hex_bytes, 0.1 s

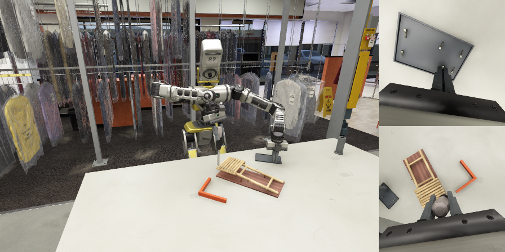R 144 400 950, 25 92 -31, -78 0 -63, 27. L 494 615 1097, 0 100 -1, 99 0 -15, 2. Base. Camera 630, -1 34 94, 100 2 0

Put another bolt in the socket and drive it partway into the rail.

7EE8057F8800800800FF3800800800800800800F93800800800
